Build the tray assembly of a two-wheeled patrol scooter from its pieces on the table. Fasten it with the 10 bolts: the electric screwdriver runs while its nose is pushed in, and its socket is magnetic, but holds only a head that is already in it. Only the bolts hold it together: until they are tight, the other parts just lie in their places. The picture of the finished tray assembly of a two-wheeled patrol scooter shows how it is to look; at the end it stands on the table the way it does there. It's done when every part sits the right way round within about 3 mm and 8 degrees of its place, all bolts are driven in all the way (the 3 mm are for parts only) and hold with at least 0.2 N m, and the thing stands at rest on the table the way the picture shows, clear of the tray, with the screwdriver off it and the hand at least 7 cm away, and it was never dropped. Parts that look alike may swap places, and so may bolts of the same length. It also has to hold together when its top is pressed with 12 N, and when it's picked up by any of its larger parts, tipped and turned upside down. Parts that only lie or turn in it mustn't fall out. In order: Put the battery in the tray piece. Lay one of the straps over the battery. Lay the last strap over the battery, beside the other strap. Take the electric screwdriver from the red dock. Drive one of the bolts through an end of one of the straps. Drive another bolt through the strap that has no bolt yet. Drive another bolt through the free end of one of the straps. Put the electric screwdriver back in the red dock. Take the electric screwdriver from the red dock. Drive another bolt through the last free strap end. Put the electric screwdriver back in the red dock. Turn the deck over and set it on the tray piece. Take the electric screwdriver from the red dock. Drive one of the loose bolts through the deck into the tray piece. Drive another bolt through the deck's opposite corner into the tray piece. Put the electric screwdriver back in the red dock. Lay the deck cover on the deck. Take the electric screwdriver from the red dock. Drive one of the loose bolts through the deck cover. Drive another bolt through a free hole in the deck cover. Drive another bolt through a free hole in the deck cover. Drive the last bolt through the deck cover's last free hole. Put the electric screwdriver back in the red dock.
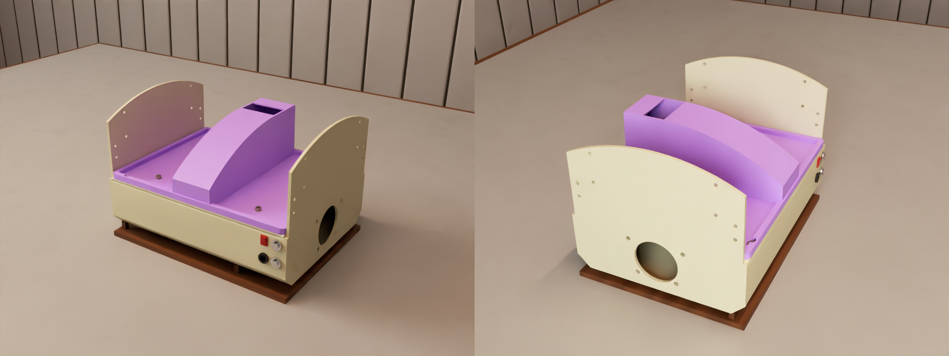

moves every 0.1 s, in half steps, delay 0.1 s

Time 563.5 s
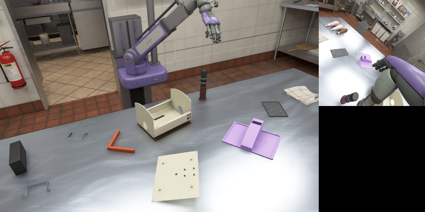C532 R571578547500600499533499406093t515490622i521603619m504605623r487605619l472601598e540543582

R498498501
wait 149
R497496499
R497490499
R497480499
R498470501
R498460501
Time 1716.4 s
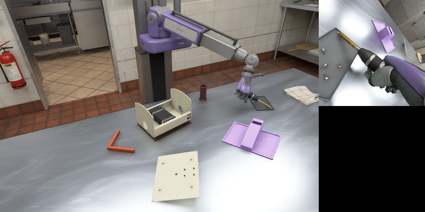C532 R614666526481595523473518405000t536565602i519531575m505529574r492526568l481529564e608605557

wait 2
Rm500500499
R498494501r499502487
R498486501
R496472499497498499500
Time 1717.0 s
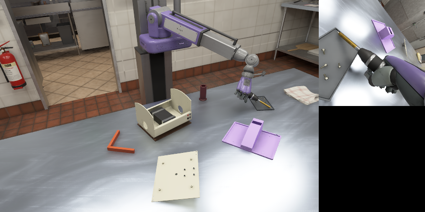C532 R614665526481595523473518405000t536565602i519531575m505529574r491526568l481529565e608604557

R490456495496494501500
R486438490496488506500
R482422483493482511500
R478412478492478515500
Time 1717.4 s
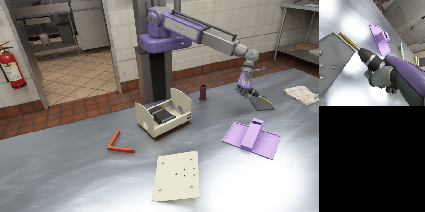C532 R611654524475595519480514403000t536565602i519531575m505529574r491526568l481529565e606596558

R475406475491474518500
R475404475489472518500
R476406474489472518500i501500478
R479410475489474518500
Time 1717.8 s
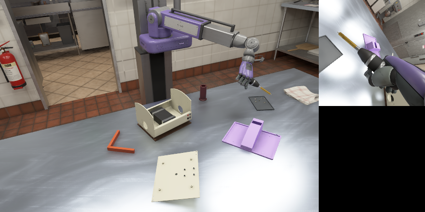C532 R606636518461592507497506400000t536565602i519531575m505529574r491526568l481529565e604583558

R482418479491476516500
R486432484492480513500
R490450489495484510500
R493468492496490506500r500502486
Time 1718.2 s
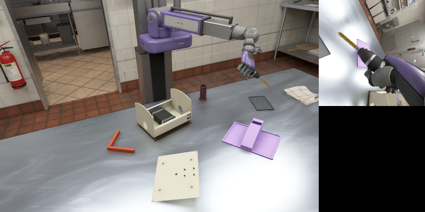C532 R603622514451587496511502401000t536565602i519531575m505529574r491526568l481529565e602574559

hold
R498492501
hold
hold
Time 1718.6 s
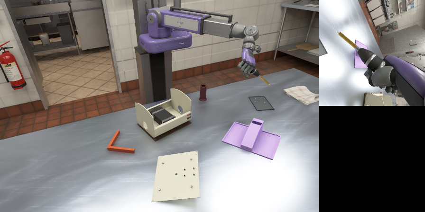C532 R603620514450586494513501401000t536565602i519531575m505529574r492526568l481529565e601573560

hold
hold
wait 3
B500496500
B500489500
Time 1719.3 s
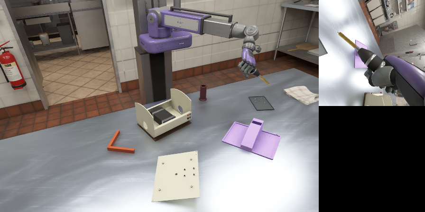C532 R603621514450586494513501401000t536565602i519531575m505529574r492526568l481529565e601573560

R494496500 B500480500
Rm501501498 B500472500
B500466500
B500459500
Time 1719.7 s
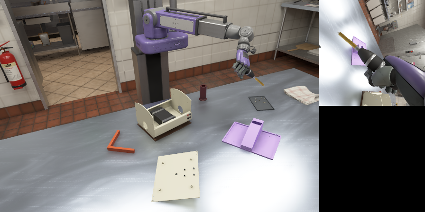C532 R591621510450586494513501401000t536565602i519531575m506529574r492526568l481529565e589573556

B500452500
Rm500500498 B500446500
B500442500
B500438499
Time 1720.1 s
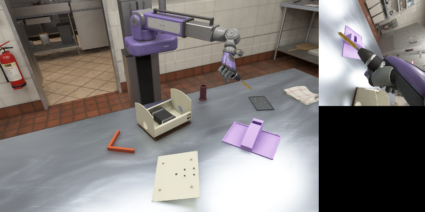C532 R570621502450586494513501401000t536565602i519531575m506529574r492526568l481529565e568573548

B500433499
B500432500
Rm499499499 B500430500
B500429500
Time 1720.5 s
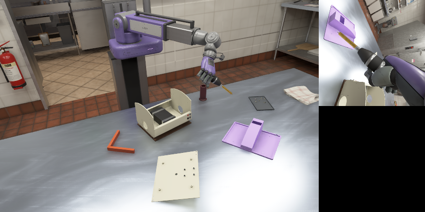C532 R541621492450586494513501401000t536565602i519531575m506529574r492526568l481529565e540573538

B500430500
Ri500500478 B500432500
Rm500500498 B500435500
B501438500
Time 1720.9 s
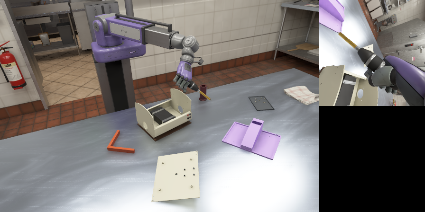C532 R513621482450586494513501401000t536565602i519531575m505529574r492526568l481529565e512573528

B500442500
B500447500
B500453499
B500459499
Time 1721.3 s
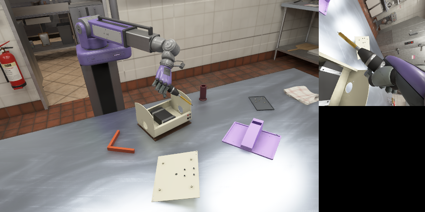C532 R491621473450587494512501401000t536565602i519531575m505529574r492526568l481529565e489573519

Rm501500498 B500467500
B500474500
B500481500
B500490500
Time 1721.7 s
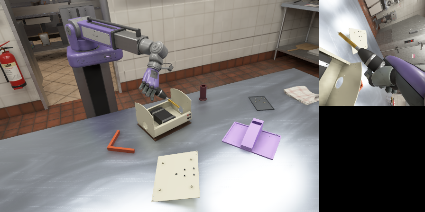C532 R479621469450587494512501401000t536565602i519531575m506529574r492526568l481529565e478573515

hold
Rm500500499
Ri501500478
hold
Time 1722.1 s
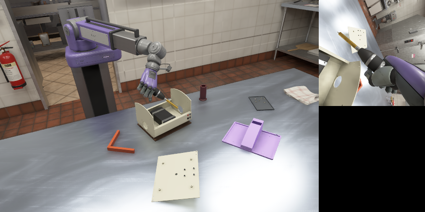C532 R479621469450586494512501401000t536565602i519531575m506529574r492526568l481529565e477573515

hold
hold
hold
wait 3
Rm499500499
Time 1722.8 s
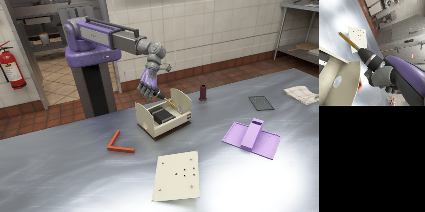C532 R479621469450586494512501401000t536565602i519531575m505529574r492526568l481529564e477573515

Rl503501496
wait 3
Rl504501497
Rm501500498
hold
R497494497499494503500
R495490491496488508500
R492484484492480513500
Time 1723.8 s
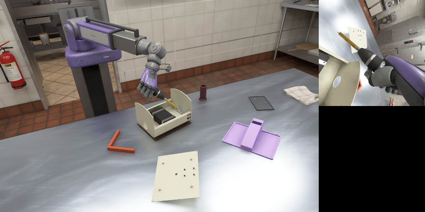C532 R479620468448585492516500401000t536565602i519531575m506529574r492526568l481529564e477573515

R490480478489472517500
R492478475488466521500
R495476474487462523500
R500476475487460525500
